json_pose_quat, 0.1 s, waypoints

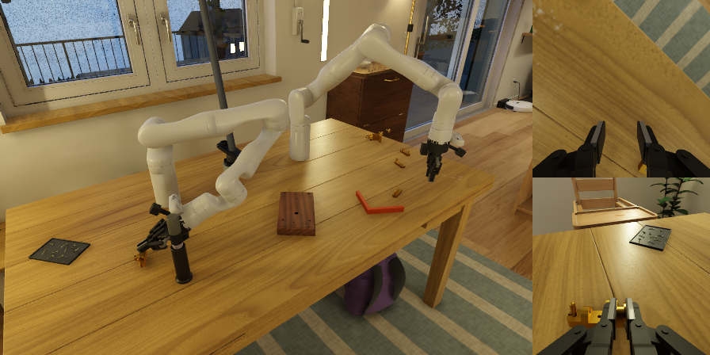R 325 -490 44, -30 -83 -47, -94 34 -1, 10. L 602 534 69, 0 0 -100, 66 -75 0, 38. Camera 1185 -617 687, -73 49 -48, 57 82 -3
{"right": {"position": [0.325, -0.490, 0.044], "rotation": [0.422, 0.491, -0.702, 0.299], "gripper": 0.010}, "left": {"position": [0.602, 0.534, 0.069], "rotation": [0.001, -0.937, -0.350, 0.002], "gripper": 0.038}}

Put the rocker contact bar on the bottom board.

{"right": {"position": [0.325, -0.490, 0.038], "rotation": [0.421, 0.492, -0.702, 0.298], "gripper": 0.000}, "left": {"position": [0.602, 0.533, 0.064], "rotation": [0.002, -0.937, -0.349, 0.000]}}
